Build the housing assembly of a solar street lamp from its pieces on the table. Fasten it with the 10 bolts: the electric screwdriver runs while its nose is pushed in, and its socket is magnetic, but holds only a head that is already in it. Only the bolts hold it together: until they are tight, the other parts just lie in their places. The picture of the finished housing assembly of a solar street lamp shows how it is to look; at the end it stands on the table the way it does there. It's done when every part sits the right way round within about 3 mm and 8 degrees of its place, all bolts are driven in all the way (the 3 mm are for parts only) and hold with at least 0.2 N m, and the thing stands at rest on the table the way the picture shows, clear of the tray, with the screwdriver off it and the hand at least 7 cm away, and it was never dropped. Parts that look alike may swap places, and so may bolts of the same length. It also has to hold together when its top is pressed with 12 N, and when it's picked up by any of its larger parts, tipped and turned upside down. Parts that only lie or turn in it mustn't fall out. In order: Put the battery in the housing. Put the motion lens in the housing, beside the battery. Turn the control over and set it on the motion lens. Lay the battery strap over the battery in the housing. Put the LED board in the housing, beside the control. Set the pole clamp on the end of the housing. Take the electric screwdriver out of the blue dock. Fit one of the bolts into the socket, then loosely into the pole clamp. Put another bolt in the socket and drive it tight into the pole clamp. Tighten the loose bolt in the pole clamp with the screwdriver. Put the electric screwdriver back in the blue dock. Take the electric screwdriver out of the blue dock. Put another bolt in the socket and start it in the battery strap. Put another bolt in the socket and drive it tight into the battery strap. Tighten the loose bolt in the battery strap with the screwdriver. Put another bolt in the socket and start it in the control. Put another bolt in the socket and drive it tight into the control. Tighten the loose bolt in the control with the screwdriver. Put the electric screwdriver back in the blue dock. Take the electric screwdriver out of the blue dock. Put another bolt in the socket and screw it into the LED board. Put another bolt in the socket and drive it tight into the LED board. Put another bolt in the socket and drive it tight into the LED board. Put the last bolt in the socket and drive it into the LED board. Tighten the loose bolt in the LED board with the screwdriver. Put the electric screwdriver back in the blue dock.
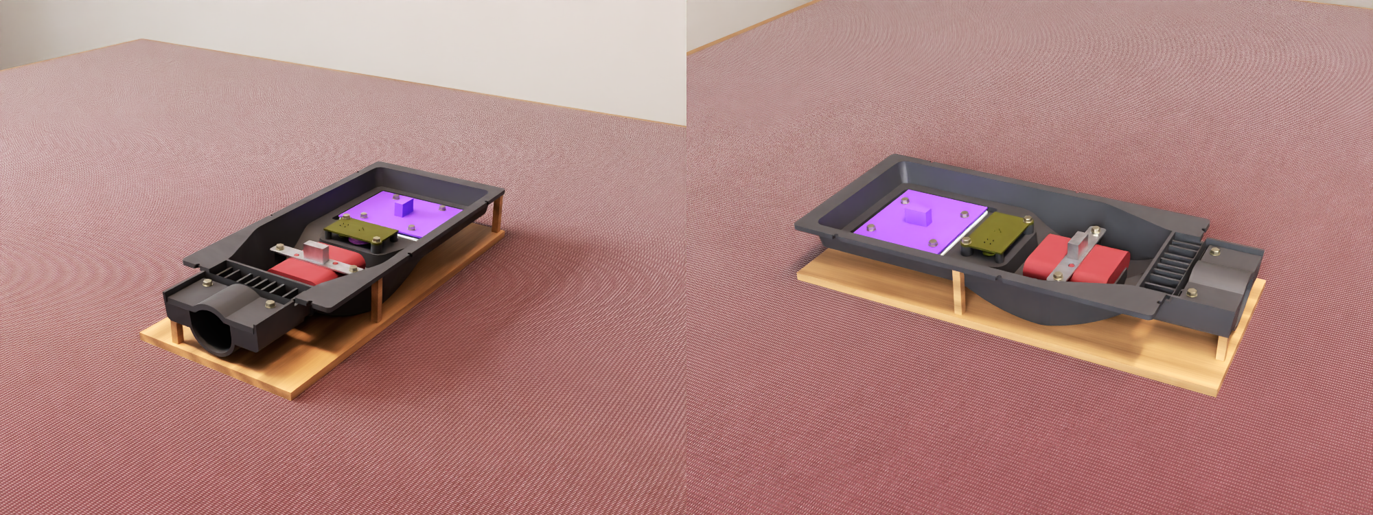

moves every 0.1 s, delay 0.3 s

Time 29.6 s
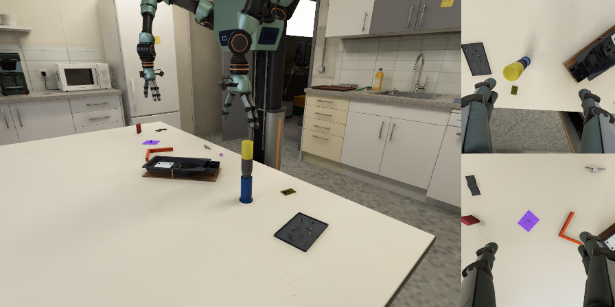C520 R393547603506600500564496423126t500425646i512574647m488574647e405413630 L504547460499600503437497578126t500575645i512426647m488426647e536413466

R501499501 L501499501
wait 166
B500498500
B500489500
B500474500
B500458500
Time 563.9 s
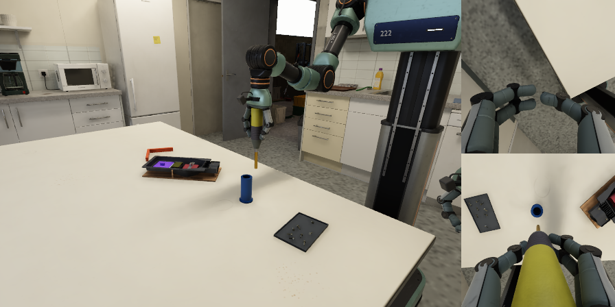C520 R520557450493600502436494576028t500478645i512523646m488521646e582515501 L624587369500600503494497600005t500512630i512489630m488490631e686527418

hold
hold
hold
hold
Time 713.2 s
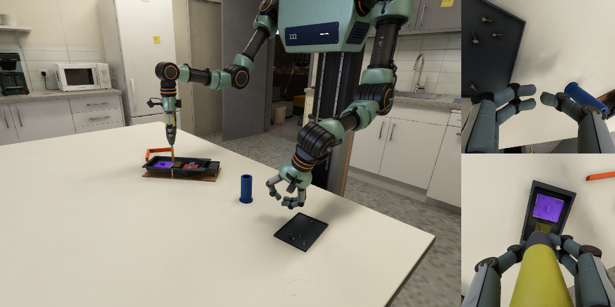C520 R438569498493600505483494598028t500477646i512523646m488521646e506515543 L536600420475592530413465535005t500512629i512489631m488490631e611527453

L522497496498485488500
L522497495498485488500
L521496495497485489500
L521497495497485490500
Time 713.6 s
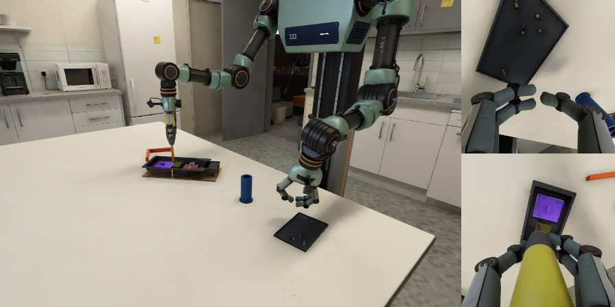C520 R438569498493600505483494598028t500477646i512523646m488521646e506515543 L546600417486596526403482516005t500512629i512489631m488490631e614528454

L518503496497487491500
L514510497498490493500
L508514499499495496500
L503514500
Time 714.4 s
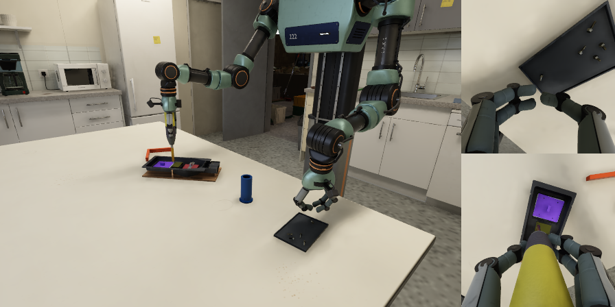C520 R438569498493600505483494598028t500477646i512523646m488521646e506515543 L559605413502598519401505485005t500512629i512489631m488490631e617528454

R501498501
hold
hold
hold
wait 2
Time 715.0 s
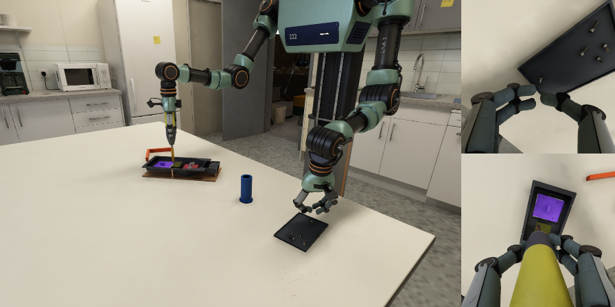C520 R438569498493600505483494598028t500477646i512523646m488521646e506515543 L559606413502598518401505486005t500512629i512489631m488490631e616528454

Ri500479492
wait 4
R499499499t500524490
R497501498
R498502499
R500503500
R501503500
R502502501
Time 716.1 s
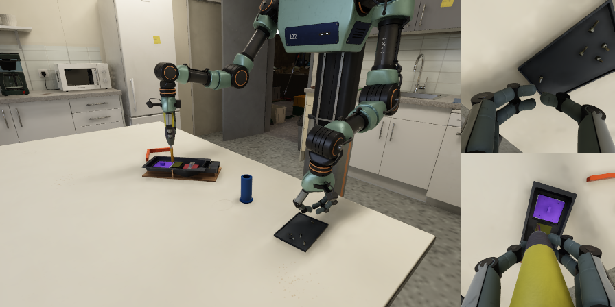C520 R437570497493600505483494598028t500477646i512523646m488521646e505515543 L559606413502598518401505486005t500512629i512489631m488490631e616528454

hold
hold
R501499501
R501500501
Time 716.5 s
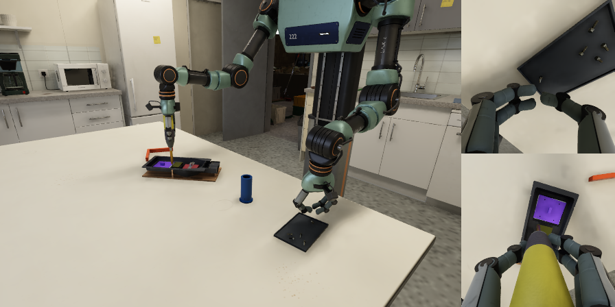C520 R437572497493600505483494598028t500477646i512523646m488521646e505515543 L559606413502598518401505486005t500512629i512489631m488490631e616528454

R501501501
hold
R501498501
hold
hold
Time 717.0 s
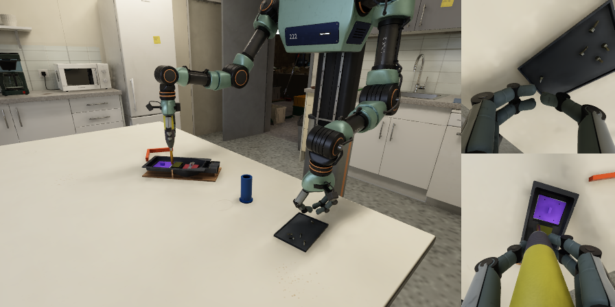C520 R437572497493600505483494598028t500477646i512523646m488521646e505515543 L559606413502598518401505486005t500512629i512489631m488490631e616528454

hold
hold
hold
hold
hold
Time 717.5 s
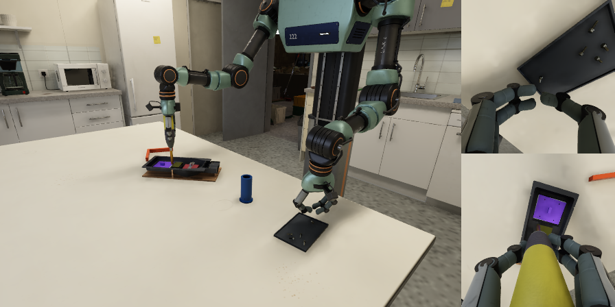C520 R437572497493600505483494598028t500477646i512523646m488521646e505515543 L559606413502598518401505486005t500512629i512489631m488490631e616528454

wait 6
R501497500
R501495500
R501494500
hold
hold
hold
hold
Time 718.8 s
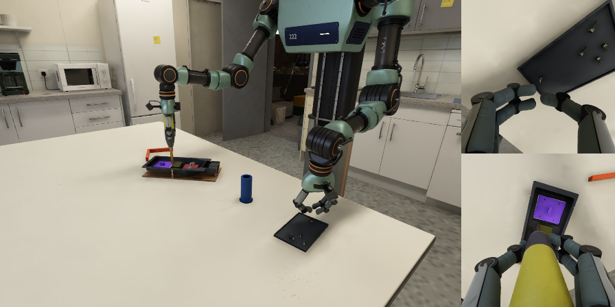C520 R437571497493600505483494598028t500477646i512523646m488521646e505515543 L559606413502598518401505486005t500512629i512489631m488490631e616528454

hold
hold
hold
hold
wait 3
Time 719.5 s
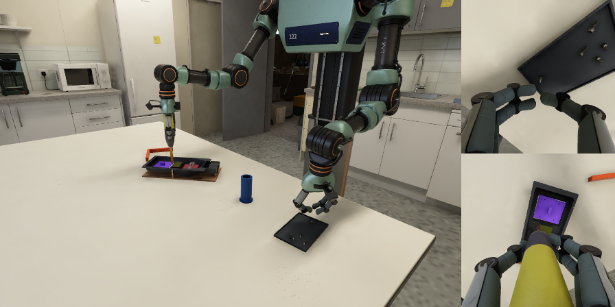C520 R437571497493600505483494598028t500477646i512523646m488521646e505515543 L559606413502598518401505486005t500512629i512489631m488490631e616528454

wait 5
R501499500
R501501500
R501501500
R501500501
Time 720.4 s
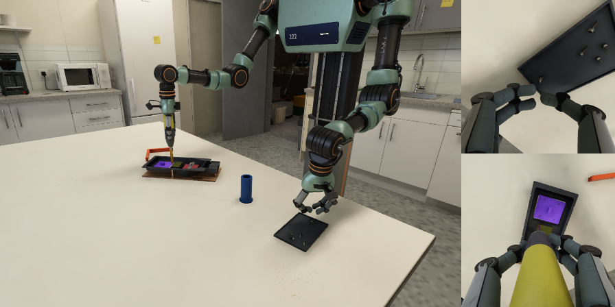C520 R437571497493600505483494598028t500477646i512523646m488521646e505515543 L559606413502598518401505486005t500512629i512489631m488490631e616528454

R501500501
hold
R501498501
hold
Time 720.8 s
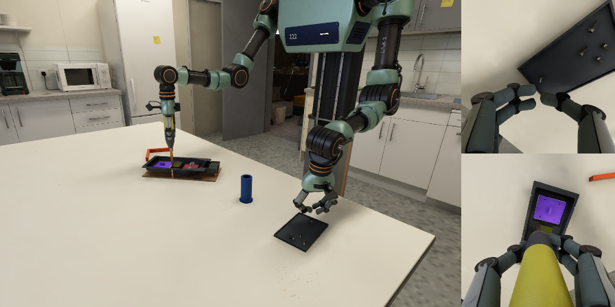C520 R437572497493600505483494598028t500477646i512523646m488521646e505515542 L559606413502598518401505486005t500512629i512489631m488490631e616528454

hold
hold
hold
hold
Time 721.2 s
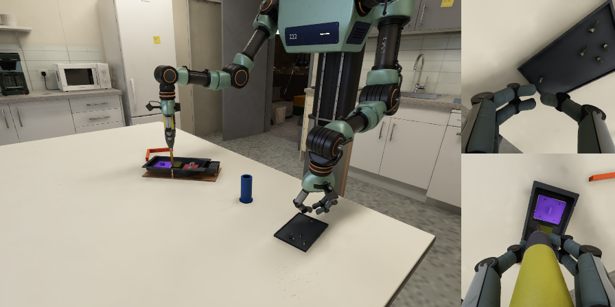C520 R437572497493600505483494598028t500477646i512523646m488521646e505515542 L559606413502598518401505486005t500512629i512489631m488490631e616528454

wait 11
R501497501
R501495501
hold
hold
hold
hold
hold
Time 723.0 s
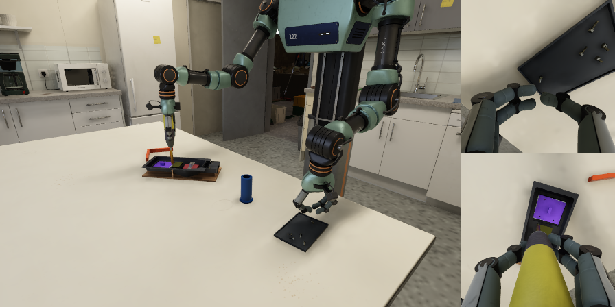C520 R437572497493600505483494598028t500477646i512523646m488521646e505515543 L559606413502598518401505486005t500512629i512489631m488490631e616528454

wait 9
R501498500
R501499500
R501500500
R501500501
R501500501
hold
R501498501
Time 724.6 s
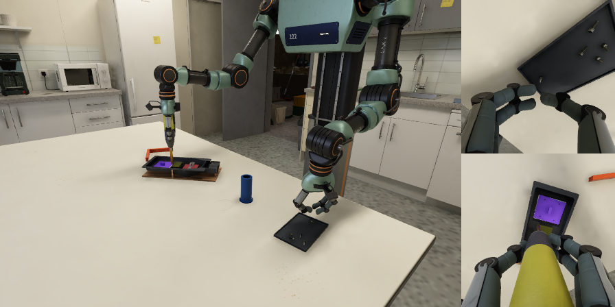C520 R437572497493600505483494598028t500477646i512523646m488521646e505515542 L559606413502598518401505486005t500512629i512489631m488490631e616528454

hold
hold
hold
hold
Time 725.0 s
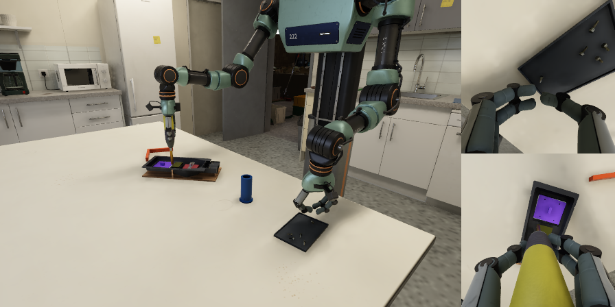C520 R437572497493600505483494598028t500477646i512523646m488521646e505515542 L559606413502598518401505486005t500512629i512489631m488490631e616528454

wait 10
R501497500
R501495500
hold
R501495501
hold
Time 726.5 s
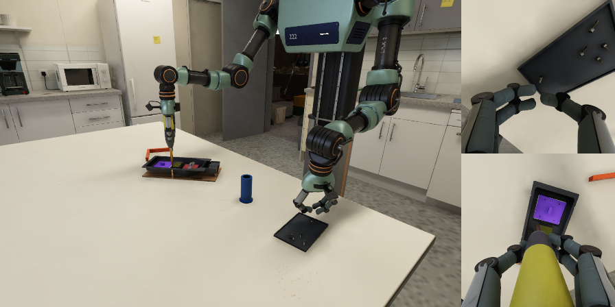C520 R437572497493600505483494598028t500477646i512523646m488521646e505515543 L559606413502598518401505486005t500512629i512489631m488490631e616528454

hold
hold
hold
hold
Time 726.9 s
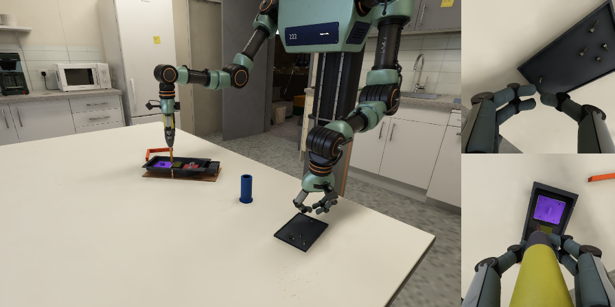C520 R437571497493600505483494598028t500477646i512523646m488521646e505515543 L559606413502598518401505486005t500512629i512489631m488490631e616528454

Ri500479493
hold
hold
hold
Ri500479492
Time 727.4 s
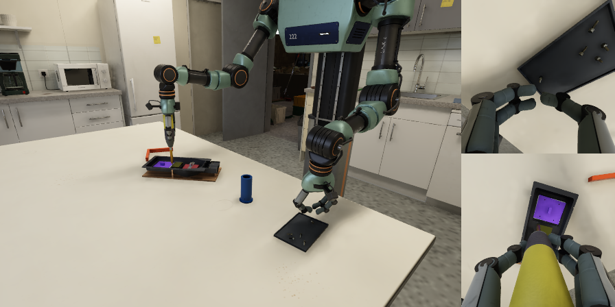C520 R437571497493600505483494598028t500477646i512523646m488521646e505515543 L559606413502598518401505486005t500512629i512489631m488490631e616528454

hold
hold
hold
hold
R501499500
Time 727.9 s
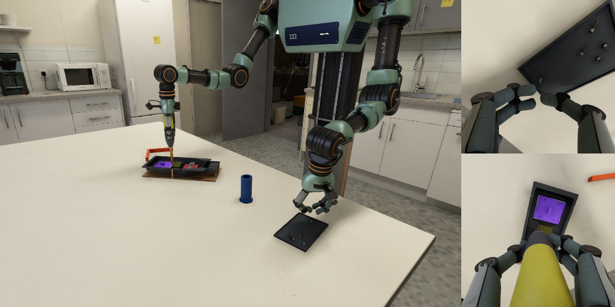C520 R437571497493600505483494598028t500477646i512523646m488521646e505515543 L559606413502598518401505486005t500512629i512489631m488490631e616528454

R502500500
R502501500
hold
R501500501
hold
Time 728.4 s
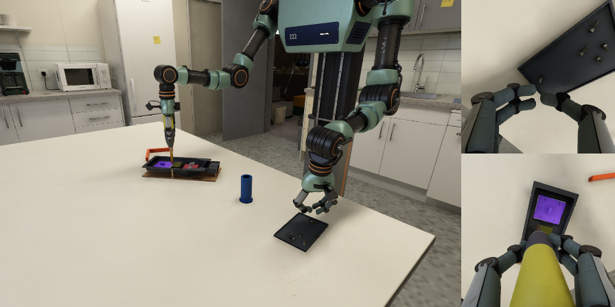C520 R437572497493600505483494598028t500477646i512523646m488521646e505515542 L559606413502598518401505486005t500512629i512489631m488490631e616528454

R501498501
hold
hold
hold
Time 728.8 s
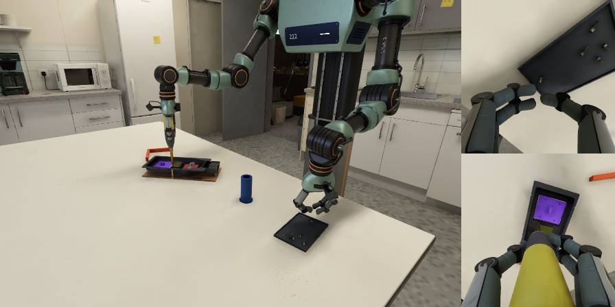C520 R437572497493600505483494598028t500477646i512523646m488521646e505515542 L559606413502598518401505486005t500512629i512489631m488490631e616528454

hold
hold
hold
hold
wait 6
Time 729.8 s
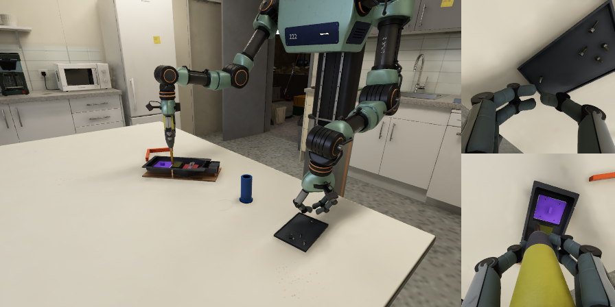C520 R437572497493600505483494598028t500477646i512523646m488521646e505515542 L559606413502598518401505486005t500512629i512489631m488490631e616528454

hold
R501497501
R501496501
R501495501
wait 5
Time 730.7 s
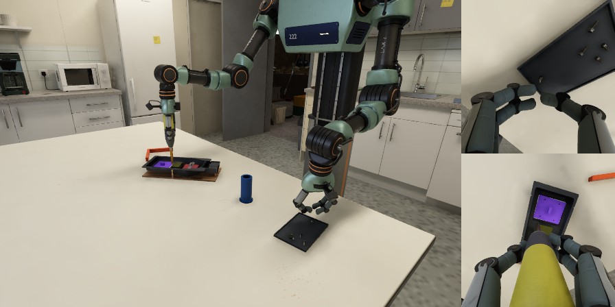C520 R437571497493600505483494598028t500477646i512523646m488521646e505515543 L559606413502598518401505486005t500512629i512489631m488490631e616528454

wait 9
R500497501
R499498501
R500500501
R501501501
R501500501
R501500501
R501501501m500484495
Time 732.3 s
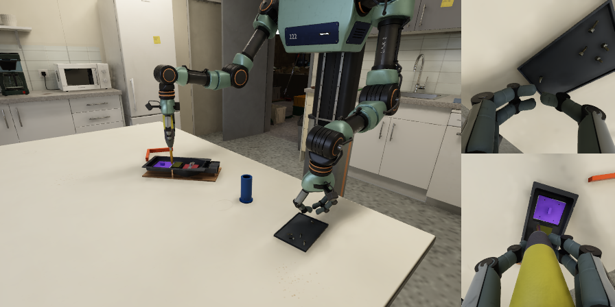C520 R437572497493600505483494598028t500477646i512523646m488521646e505514543 L559606413502598518401505486005t500512629i512489631m488490631e616528454

R501498501
hold
hold
hold
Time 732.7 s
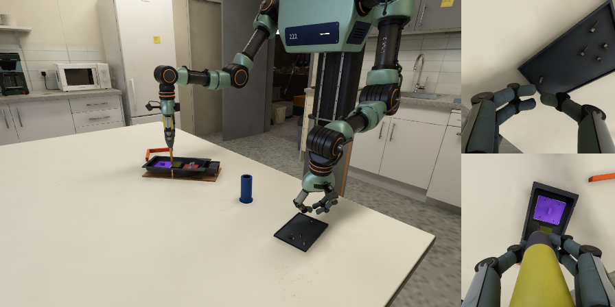C520 R437572497493600505483494598028t500477646i512523646m488521646e505514543 L559606413502598518401505486005t500512629i512489631m488490631e616528454

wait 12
R501497500
R501495501
hold
R501496501
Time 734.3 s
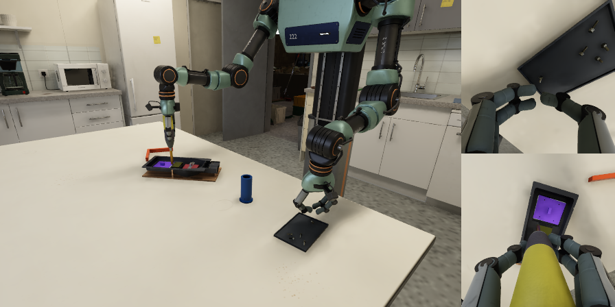C520 R437572497493600505483494598028t500477646i512523646m488521646e505515543 L559606413502598518401505486005t500512629i512489631m488490631e616528454

hold
hold
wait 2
Rm500484494
hold
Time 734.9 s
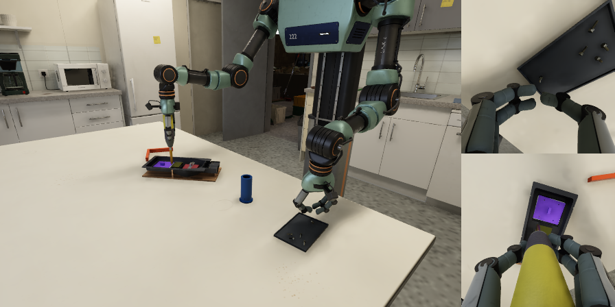C520 R437571497493600505483494598028t500477646i512523646m488521646e505515543 L559606413502598518401505486005t500512629i512489631m488490631e616528454

hold
hold
Rt500525489
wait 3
R502498500
hold
R502499500
R502501501
R502501501
R501500501
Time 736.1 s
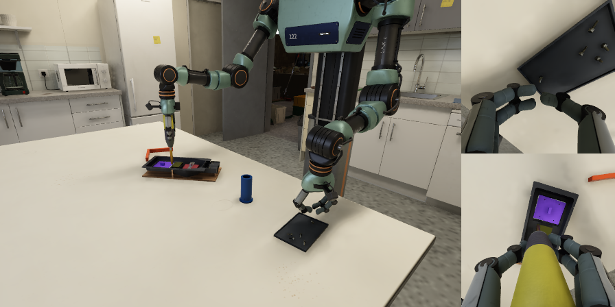C520 R437572497493600505483494598028t500477646i512523646m488521646e505515543 L559606413502598518401505486005t500512629i512489631m488490631e616528454

R501498501
Rt500524490
hold
hold
hold
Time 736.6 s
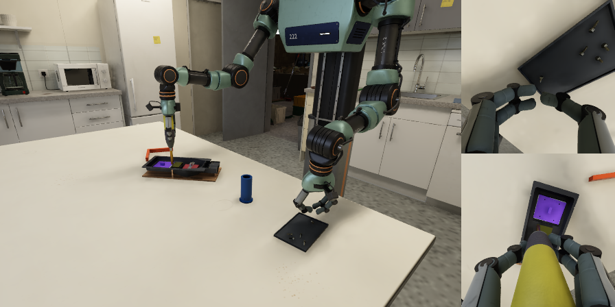C520 R437572497493600505483494598028t500477646i512523646m488521646e505515543 L559606413502598518401505486005t500512629i512489631m488490631e616528454

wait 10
R501496500
R501492500
R501489500
R501489501
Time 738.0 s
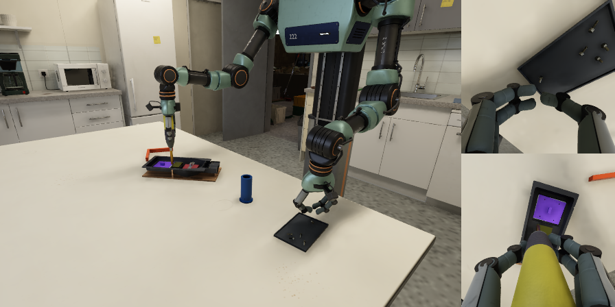C520 R437572497493600505483494598028t500477646i512523646m488521646e505515543 L559606413502598518401505486005t500512629i512489631m488490631e616528454

R501492501
hold
hold
hold
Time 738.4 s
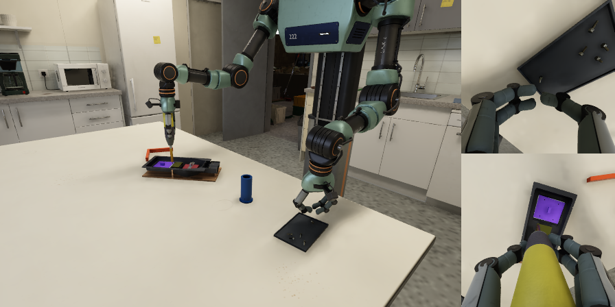C520 R437569497493600505483494598028t500477646i512523646m488521646e505515543 L559606413502598518401505486005t500512629i512489631m488490631e616528454

hold
hold
hold
hold
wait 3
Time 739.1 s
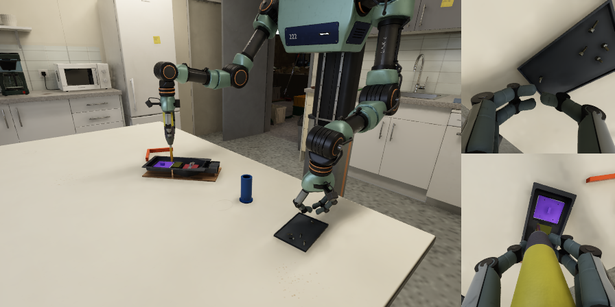C520 R437569497493600505483494598028t500477646i512523646m488521646e505515543 L559606413502598518401505486005t500512629i512489631m488490631e616528454

hold
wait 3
R501500501
R501502501
R501503501
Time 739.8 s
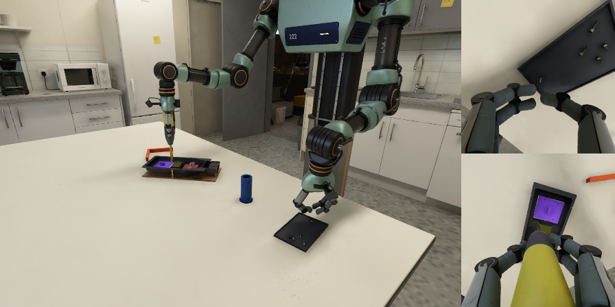C520 R437569497493600505483494598028t500477646i512523646m488521646e505515543 L559606413502598518401505486005t500512629i512489631m488490631e616528454

R501503501
R501502501
R501500501
R501499501
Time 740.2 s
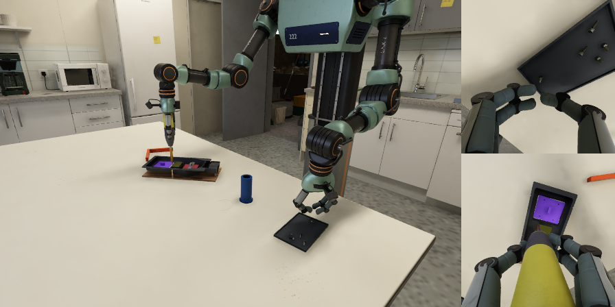C520 R437571497493600505483494598028t500477646i512523646m488521646e505515543 L559606413502598518401505486005t500512629i512489631m488490631e616528454

R501499501
R501500500
hold
R501499500
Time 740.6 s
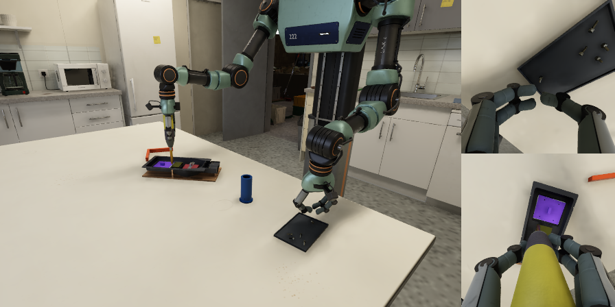C520 R437572497493600505483494598028t500477646i512523646m488521646e505515543 L559606413502598518401505486005t500512629i512489631m488490631e616528454

hold
R501500501
hold
R501498501
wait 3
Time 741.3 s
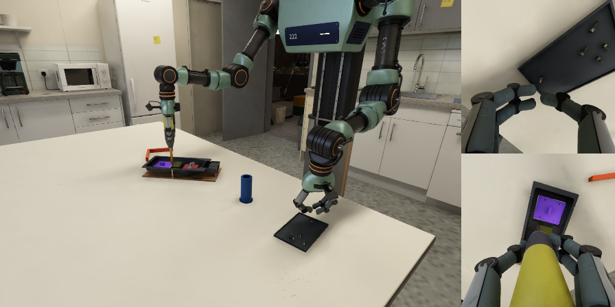C520 R437572497493600505483494598028t500477646i512523646m488521646e505515543 L559606413502598518401505486005t500512629i512489631m488490631e616528454

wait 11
R501498500
R501496500
hold
R500496500
hold
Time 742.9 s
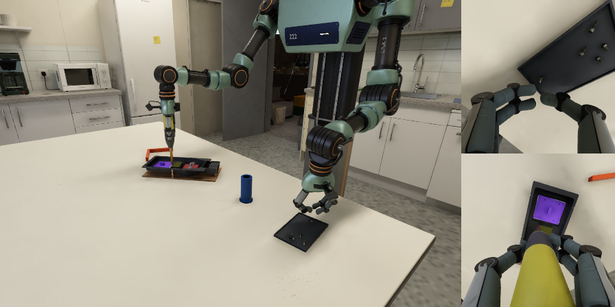C520 R437572497493600505483494598028t500477646i512523646m488521646e505515543 L559606413502598518401505486005t500512629i512489631m488490631e616528454

hold
hold
hold
hold
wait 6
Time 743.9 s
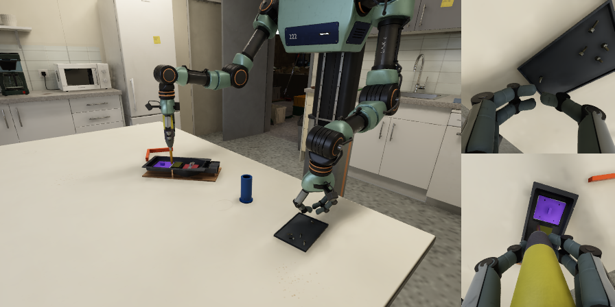C520 R437572497493600505483494598028t500477646i512523646m488521646e505514543 L559606413502598518401505486005t500512629i512489631m488490631e616528454

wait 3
R501499501
hold
R501500501
R501500500
hold
R501499501
hold
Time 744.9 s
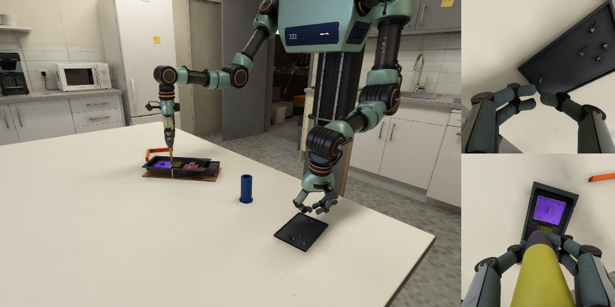C520 R436572497493600505483494598028t500477646i512523646m488521646e505514543 L559606413502598518401505486005t500512629i512489631m488490631e616528454

hold
hold
hold
R502498501
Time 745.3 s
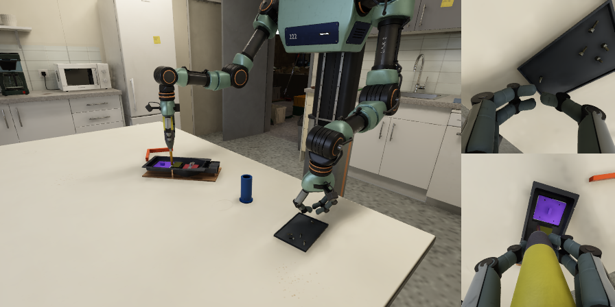C520 R436573497493600505483494598028t500477646i512523646m488521646e505514543 L559606413502598518401505486005t500512629i512489631m488490631e616528454

R502499501
hold
R502499500
R501499500
R501499500
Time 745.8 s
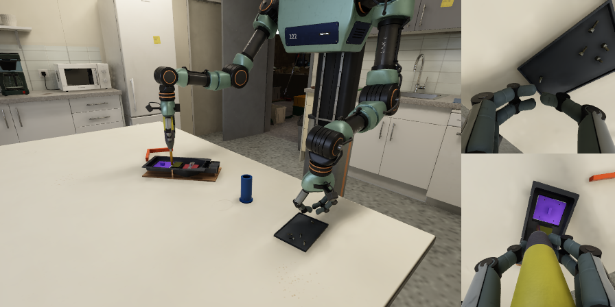C520 R437573497493600505483494598028t500477646i512523646m488521646e505515543 L559606413502598518401505486005t500512629i512489631m488490631e616528454

R501499500i500479493
R501500501
hold
R501498501
hold
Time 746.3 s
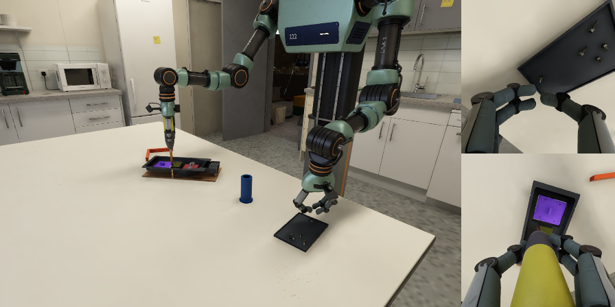C520 R437574497493600505483494598028t500477646i512523646m488521646e505515542 L559606413502598518401505486005t500512629i512489631m488490631e616528454

R501498500
hold
hold
hold
